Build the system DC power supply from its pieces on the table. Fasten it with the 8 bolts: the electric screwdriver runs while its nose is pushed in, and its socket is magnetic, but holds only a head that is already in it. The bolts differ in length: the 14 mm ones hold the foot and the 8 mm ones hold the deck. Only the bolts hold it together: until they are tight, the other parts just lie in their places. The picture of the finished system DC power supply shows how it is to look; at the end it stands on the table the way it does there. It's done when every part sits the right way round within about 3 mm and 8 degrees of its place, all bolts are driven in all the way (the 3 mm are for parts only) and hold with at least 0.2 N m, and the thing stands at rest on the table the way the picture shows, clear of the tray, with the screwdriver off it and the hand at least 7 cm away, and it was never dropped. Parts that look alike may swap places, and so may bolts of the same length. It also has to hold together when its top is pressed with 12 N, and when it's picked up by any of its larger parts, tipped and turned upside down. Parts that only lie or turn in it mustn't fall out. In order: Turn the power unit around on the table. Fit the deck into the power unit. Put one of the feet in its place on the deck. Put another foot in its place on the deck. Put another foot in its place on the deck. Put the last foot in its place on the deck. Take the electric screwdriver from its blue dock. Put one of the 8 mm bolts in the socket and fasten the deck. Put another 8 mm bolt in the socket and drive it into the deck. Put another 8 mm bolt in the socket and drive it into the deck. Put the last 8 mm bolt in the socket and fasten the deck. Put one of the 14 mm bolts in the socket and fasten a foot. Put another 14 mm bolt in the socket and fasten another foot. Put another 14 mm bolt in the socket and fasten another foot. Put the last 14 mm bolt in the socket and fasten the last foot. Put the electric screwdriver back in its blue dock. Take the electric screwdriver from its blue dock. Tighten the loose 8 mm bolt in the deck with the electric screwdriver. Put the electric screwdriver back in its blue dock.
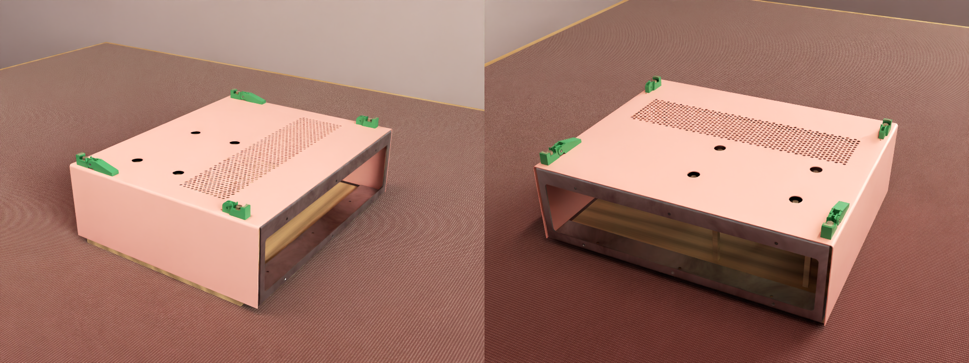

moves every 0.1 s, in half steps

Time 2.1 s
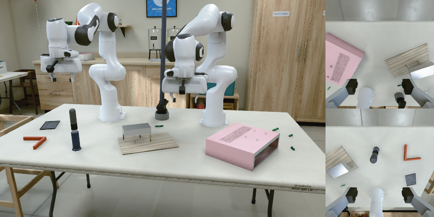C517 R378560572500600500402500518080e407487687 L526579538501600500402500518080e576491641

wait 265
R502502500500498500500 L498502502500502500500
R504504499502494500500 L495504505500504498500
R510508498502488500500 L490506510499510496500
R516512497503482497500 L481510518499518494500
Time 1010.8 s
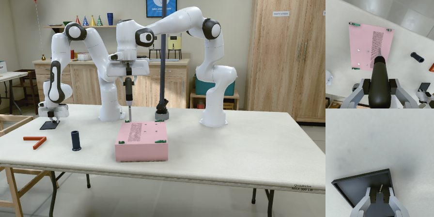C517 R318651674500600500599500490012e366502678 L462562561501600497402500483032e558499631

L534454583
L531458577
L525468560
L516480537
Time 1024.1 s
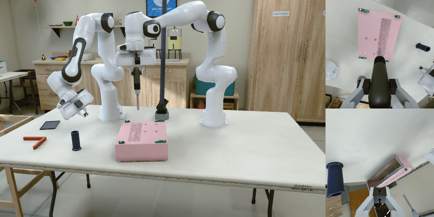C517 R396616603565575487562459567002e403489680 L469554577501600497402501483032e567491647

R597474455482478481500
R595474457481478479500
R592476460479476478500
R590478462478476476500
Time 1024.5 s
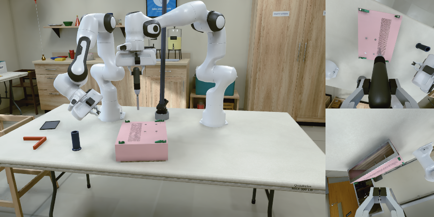C517 R416610594577563490542462582002e404489676 L469554577501600497402501483032e567491647

R586480463478476476500
R581484466479476478500
R575486468478478476500
R571488468480478476500
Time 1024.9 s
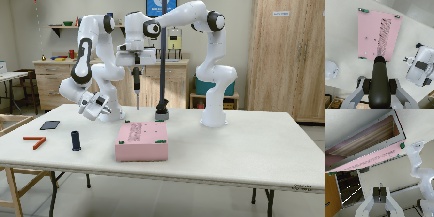C517 R433606587587548496521470593002e403492669 L469554577501600497402501483032e567491647

R567490471480478476500
R565492472480480476500e481524451
R560494473480480474500
R553496472480480474500
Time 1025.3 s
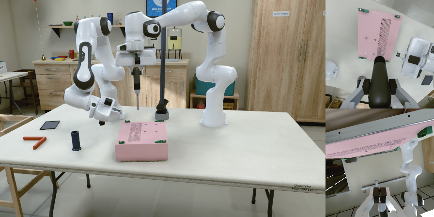C517 R447605582595532506500483599002e400496658 L469554577501600497402501483032e567491647

R551500473480482474500
R551504473480482474500
R546508478485484477500
R541510483488488482500
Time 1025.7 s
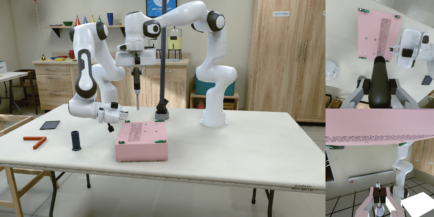C517 R457606577597517516485497599002e396504646 L469554577501600497402501483032e567491647

R541508493494494489500
R546502502
R542496507
R534494505
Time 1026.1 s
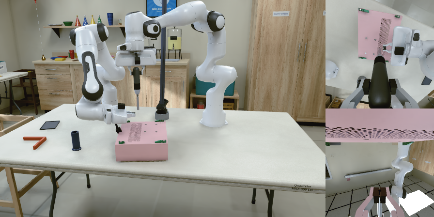C517 R466606577598514517483499599002e398507643 L469554577501600497402501483032e567491647

R519498502
hold
R500500500
R500498500500500498500
hold
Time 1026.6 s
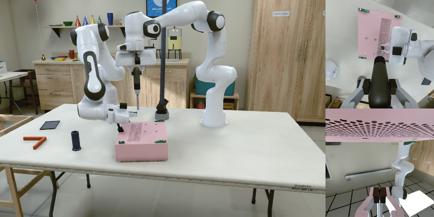C517 R468606577598513517483500599002e399507643 L469554577501600497402501483032e567491647

R500500500
hold
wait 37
R504496501
R511492502
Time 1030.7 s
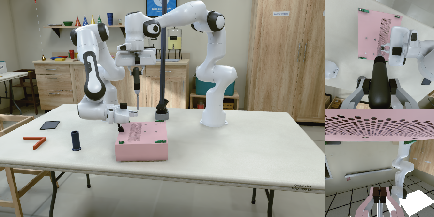C517 R469605577598513517483500599002e399507643 L469554577501600497402501483032e567491647

R513488501
R507486503
R502484502
R500484500
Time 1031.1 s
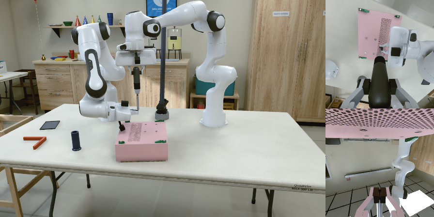C517 R470602578598513517483500599002e400505645 L469553577501600498402501483032e567491647

R500484500
R500484498
R502484500
R502486500
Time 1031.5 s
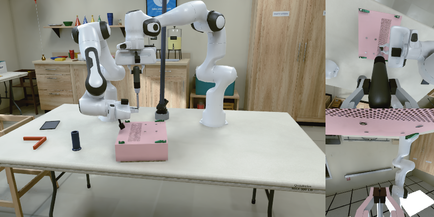C517 R470600577598513517483500599002e400504646 L469552577501600498402501482032e567491647

R502492500
R500498500
R500504500
R500508500
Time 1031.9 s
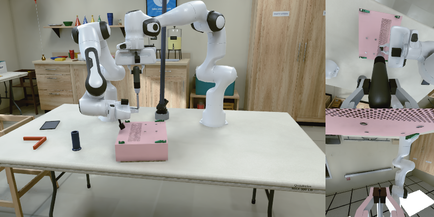C517 R470601577598513517483500599002e400504646 L469553577502600498402501482032e567491647

R500510500
R500508500
R500504500
hold
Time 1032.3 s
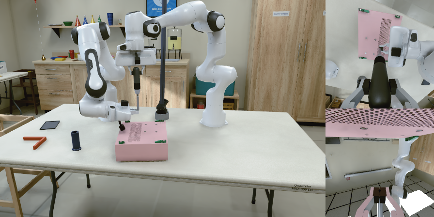C517 R470602577598513517483500599001e400505645 L469554577501600497402501483032e567491647

hold
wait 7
R500500500500500500514
R500500500500500500511
hold
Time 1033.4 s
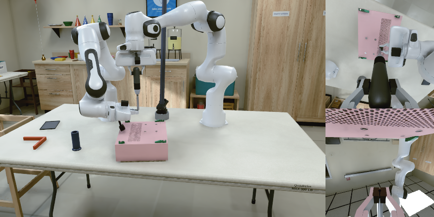C517 R470602577598513517483500599009e400505645 L469554577501600497402501483032e567491647

hold
hold
R494502499
R481502498
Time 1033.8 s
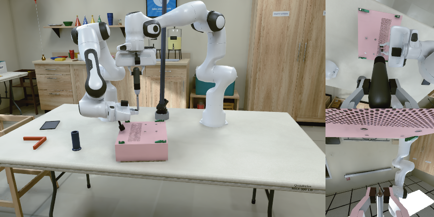C517 R469602577598513517483500599012e400505645 L469554577501600498402501483032e567491647

R461502492
R443502490
R431502492498498502500
R428500497495494507500
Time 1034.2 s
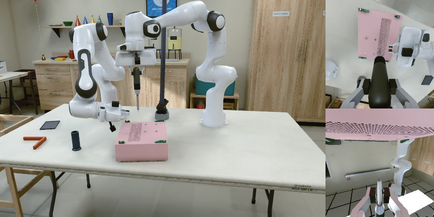C517 R458603576598514517483500599012e396505645 L469554577501600497402501483032e567491647

R426494510492484512500
R421492521489476517500
R418492526488472519500
R414492529486472519500
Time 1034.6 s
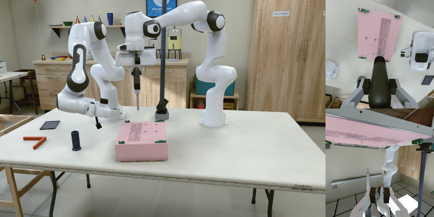C517 R442601579592526530468505595012e394503649 L469554577501600498402501483032e567491647

R411492532486470519500
R411488533488468519500
R412488537490468519500
R408486538490468519500
